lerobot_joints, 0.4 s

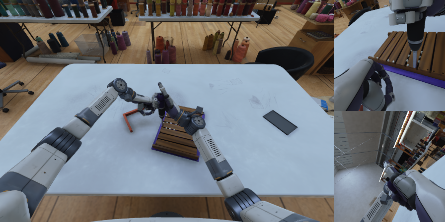R joints 15 5 -24 88 119 -39 -10, 530 77 242, -19 95 26, 97 14 22, 0, tips 67 96 78, 21 37 78, 5 36 75, -11 35 72, -29 45 71. L joints 50 22 -46 59 84 -73 -38, 605 96 56, -31 -17 -94, -49 87 0, 0, tips 18 -41 106, 20 -52 107, 7 -45 62, -10 -43 56, -22 -42 51. Torso joints 700. Base. Head 0 49. Camera 127 0 648, 65 0 -76, 0 -100 0
{"right_j1.pos": 15.4, "right_j2.pos": 4.6, "right_j3.pos": -24.1, "right_j4.pos": 88.0, "right_j5.pos": 119.2, "right_j6.pos": -38.5, "right_j7.pos": -9.8, "right_grip.pos": 0, "right_thumb_x.pos": 67.0, "right_thumb_y.pos": 95.6, "right_thumb_z.pos": 77.7, "right_index_x.pos": 21.1, "right_index_y.pos": 36.6, "right_index_z.pos": 77.5, "right_middle_x.pos": 5.0, "right_middle_y.pos": 36.3, "right_middle_z.pos": 75.5, "right_ring_x.pos": -11.4, "right_ring_y.pos": 34.5, "right_ring_z.pos": 71.7, "right_little_x.pos": -29.0, "right_little_y.pos": 44.6, "right_little_z.pos": 70.6, "left_j1.pos": 49.9, "left_j2.pos": 21.6, "left_j3.pos": -45.8, "left_j4.pos": 59.0, "left_j5.pos": 83.9, "left_j6.pos": -72.8, "left_j7.pos": -37.6, "left_grip.pos": 0, "left_thumb_x.pos": 18.0, "left_thumb_y.pos": -41.4, "left_thumb_z.pos": 105.6, "left_index_x.pos": 19.6, "left_index_y.pos": -52.5, "left_index_z.pos": 107.4, "left_middle_x.pos": 6.8, "left_middle_y.pos": -45.1, "left_middle_z.pos": 62.5, "left_ring_x.pos": -9.8, "left_ring_y.pos": -43.4, "left_ring_z.pos": 55.7, "left_little_x.pos": -21.7, "left_little_y.pos": -41.6, "left_little_z.pos": 50.7, "t1.pos": 700.1, "forward.pos": 0.0, "left.pos": 0.0, "turn_left.pos": 0.0, "pan.pos": 0.1, "tilt.pos": 49.4}

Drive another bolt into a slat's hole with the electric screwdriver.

{"right_j1.pos": 15.6, "right_j2.pos": 4.4, "right_j3.pos": -23.6, "right_j4.pos": 87.1, "right_j5.pos": 120.2, "right_j6.pos": -38.5, "right_j7.pos": -8.3, "right_grip.pos": 0, "right_thumb_x.pos": 64.2, "right_thumb_y.pos": 95.7, "right_thumb_z.pos": 79.7, "right_index_x.pos": 21.1, "right_index_y.pos": 36.5, "right_index_z.pos": 72.5, "right_middle_x.pos": 5.1, "right_middle_y.pos": 38.2, "right_middle_z.pos": 68.3, "right_ring_x.pos": -11.6, "right_ring_y.pos": 36.4, "right_ring_z.pos": 64.6, "right_little_x.pos": -29.0, "right_little_y.pos": 44.5, "right_little_z.pos": 69.4, "left_j1.pos": 50.0, "left_j2.pos": 21.5, "left_j3.pos": -45.8, "left_j4.pos": 58.8, "left_j5.pos": 83.9, "left_j6.pos": -72.8, "left_j7.pos": -37.7, "left_grip.pos": 0, "left_thumb_x.pos": 18.8, "left_thumb_y.pos": -46.3, "left_thumb_z.pos": 103.1, "left_index_x.pos": 20.1, "left_index_y.pos": -47.8, "left_index_z.pos": 105.0, "left_middle_x.pos": 6.8, "left_middle_y.pos": -45.1, "left_middle_z.pos": 62.4, "left_ring_x.pos": -9.9, "left_ring_y.pos": -43.0, "left_ring_z.pos": 55.7, "left_little_x.pos": -21.3, "left_little_y.pos": -41.3, "left_little_z.pos": 51.1, "t1.pos": 699.9, "forward.pos": 0.0, "left.pos": 0.2, "turn_left.pos": 0.0, "pan.pos": 0.2, "tilt.pos": 49.4}
